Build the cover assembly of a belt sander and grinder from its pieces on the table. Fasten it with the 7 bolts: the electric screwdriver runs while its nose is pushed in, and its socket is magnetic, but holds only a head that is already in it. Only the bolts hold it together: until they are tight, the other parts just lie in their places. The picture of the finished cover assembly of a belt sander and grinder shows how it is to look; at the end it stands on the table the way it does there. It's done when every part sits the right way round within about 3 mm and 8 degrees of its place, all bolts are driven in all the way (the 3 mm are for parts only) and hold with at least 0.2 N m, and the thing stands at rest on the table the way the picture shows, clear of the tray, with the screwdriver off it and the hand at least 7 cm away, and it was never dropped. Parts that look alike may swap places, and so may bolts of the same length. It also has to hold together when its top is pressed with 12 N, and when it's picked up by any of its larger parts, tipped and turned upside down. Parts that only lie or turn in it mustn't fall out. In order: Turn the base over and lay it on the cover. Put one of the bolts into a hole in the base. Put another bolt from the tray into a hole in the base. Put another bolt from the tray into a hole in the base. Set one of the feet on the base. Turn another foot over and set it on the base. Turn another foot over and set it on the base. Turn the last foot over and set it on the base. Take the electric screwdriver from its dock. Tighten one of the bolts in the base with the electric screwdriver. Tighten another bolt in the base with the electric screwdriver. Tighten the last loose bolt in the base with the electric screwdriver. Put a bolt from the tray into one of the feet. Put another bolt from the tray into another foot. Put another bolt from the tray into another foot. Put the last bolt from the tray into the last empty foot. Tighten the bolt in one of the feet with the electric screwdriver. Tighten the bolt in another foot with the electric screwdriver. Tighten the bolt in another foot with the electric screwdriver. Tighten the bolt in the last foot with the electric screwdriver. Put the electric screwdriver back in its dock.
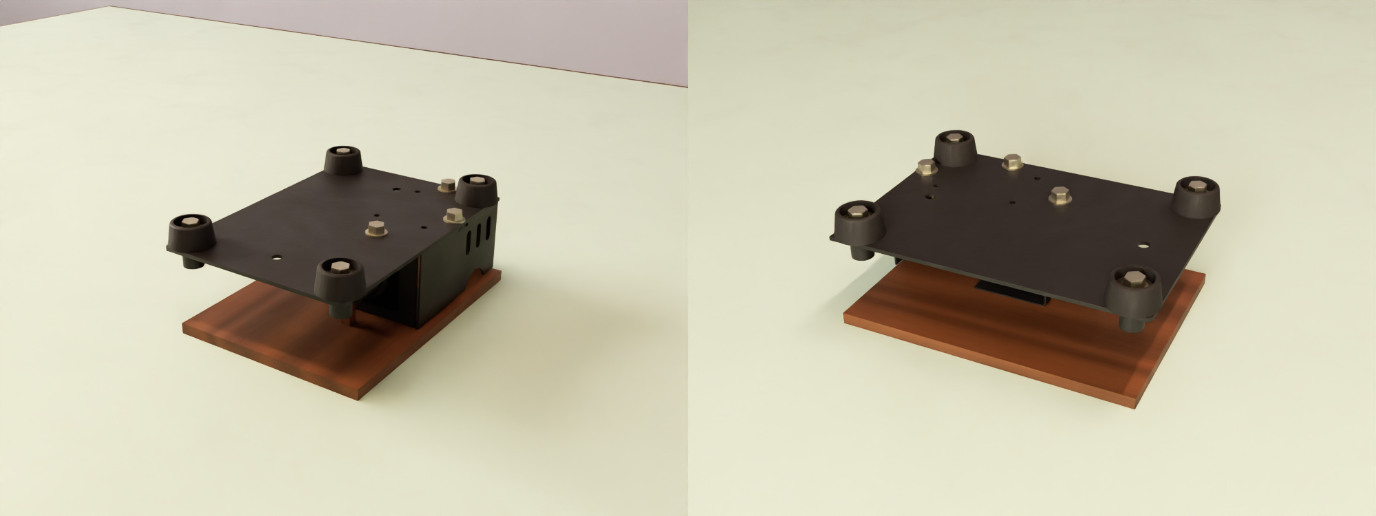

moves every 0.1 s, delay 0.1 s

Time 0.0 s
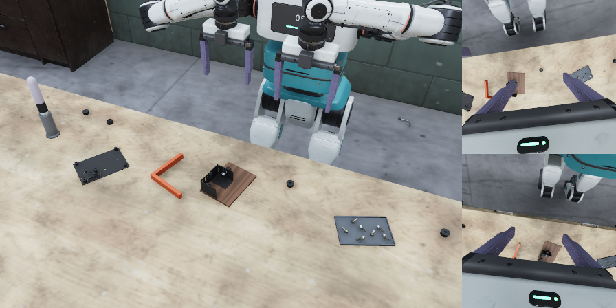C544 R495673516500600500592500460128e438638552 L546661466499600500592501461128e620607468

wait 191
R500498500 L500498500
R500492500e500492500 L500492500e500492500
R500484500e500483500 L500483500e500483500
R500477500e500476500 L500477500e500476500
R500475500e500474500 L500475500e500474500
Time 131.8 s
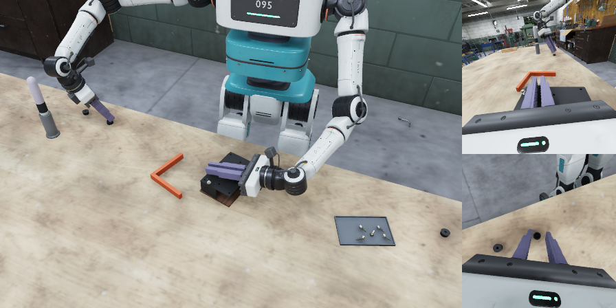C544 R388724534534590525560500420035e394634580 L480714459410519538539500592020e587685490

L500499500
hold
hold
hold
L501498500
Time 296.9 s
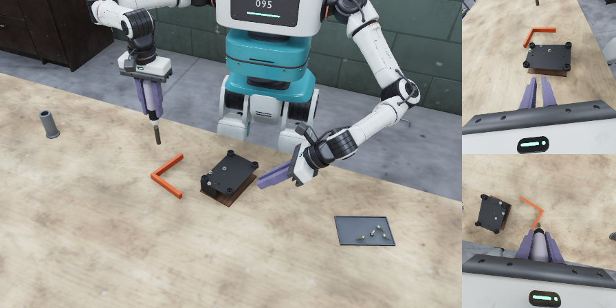C544 R443676475500600500405500532029e404625536 L521713441431571516530508595014e620668485

L551505482493504487500
L551506481494504487500
L551505481495505487500
L551504481495505487500
L550504482494505487500
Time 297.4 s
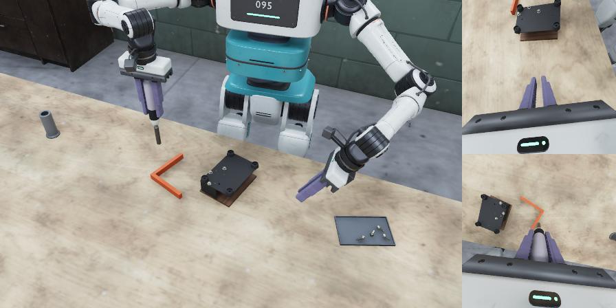C544 R443675474500600500405500532029e404625536 L549716431450586511540511591014e627660484

L550505483494505487500
L551505482495505487500
L551505482496505486500
L551503482496505486500
L551503482496505487500
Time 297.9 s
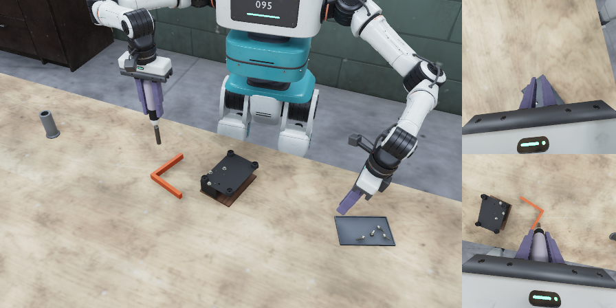C544 R443675474500600500405500532029e404625536 L576718421473596506551509586014e631653483

L552504481495505487500
L549505483496505487500
L541504485497505489500
L527506490498503492500
L512511495499501496500
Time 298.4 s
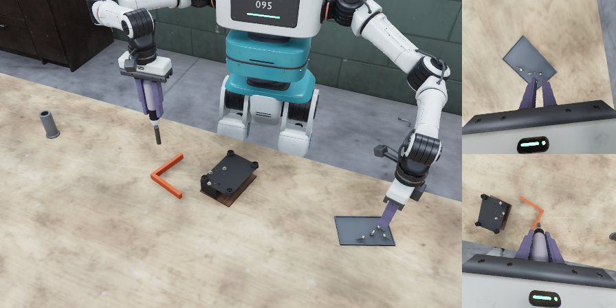C544 R443675474500600500405500532029e404625536 L603720412496600501560502580014e632649482

L503510498
L501505499
hold
hold
hold
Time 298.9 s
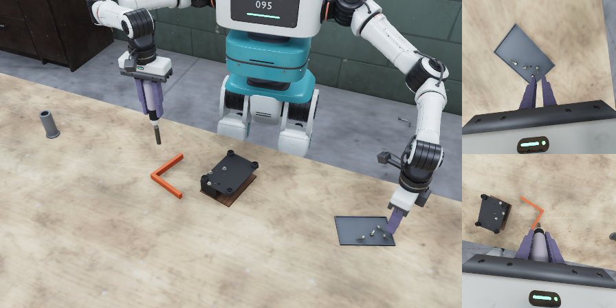C544 R443675474500600500405500532029e404625536 L606724411500600500561500579014e631650481

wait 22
L499500501
L494502505500501500500
L488505509
L482507515500501500500
L479507518500502500500
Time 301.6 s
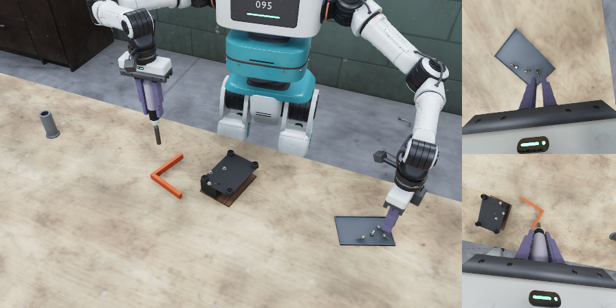C544 R443675474500600500405500532029e404625536 L603725413500600500562500579014e631651482

L483507515
L488507509500501500500
R500499500 L493508504
L497508501
L500506500
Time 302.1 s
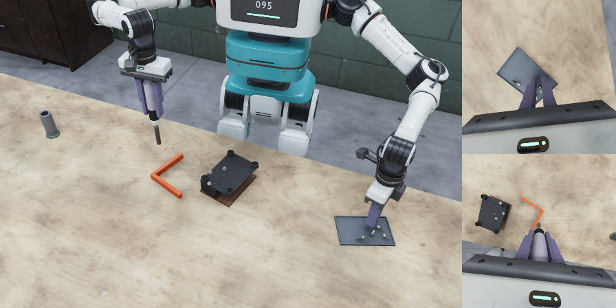C544 R443675474500600500405500532029e404625536 L595729419500600500564500577014e632653484

L502503499
L503501498
L502500498
L502499498
L503500497
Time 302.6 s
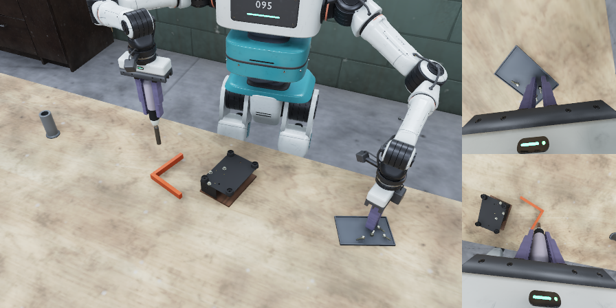C544 R443675474500600500405500532029e404625536 L596730418500600500564500577014e632653484

L503500497
L502500498
L502501499
L501502500
hold
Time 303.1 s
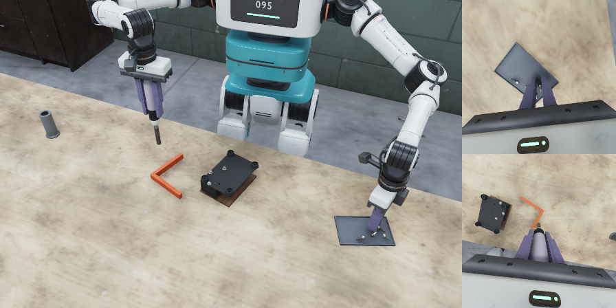C544 R443675475500600500405500532029e404625536 L597730417500600500564500577014e632653483

L500501500
L500501500500500500495
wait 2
L500501500500500500504
hold
L500501500500500500490
